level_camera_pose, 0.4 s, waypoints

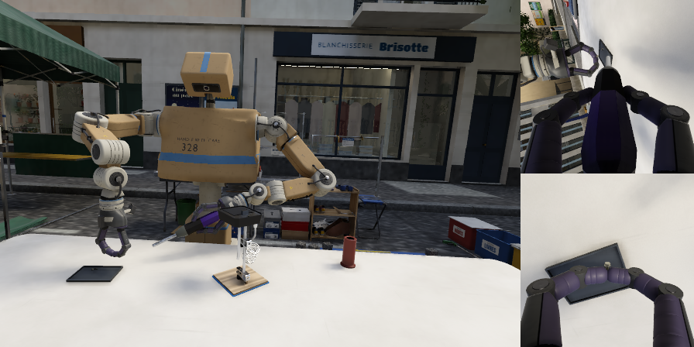R -413 367 724, 0 100 0, 95 0 -32, 0, tips 0 -7 129, 0 6 129. L -197 300 843, -83 37 -43, 34 93 15, 27, tips 0 23 146, 0 -20 145. Base. Camera 409, 1 14 99, 100 -4 0
R397592431500600500595500468000t500500500i500500500 L451575461417537457534593515027t500500500i500500500 B500500500

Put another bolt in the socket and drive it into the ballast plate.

R402590437501600501571500430000t500505497i500490494 L451575461417537457534593515012t500473488i500535482
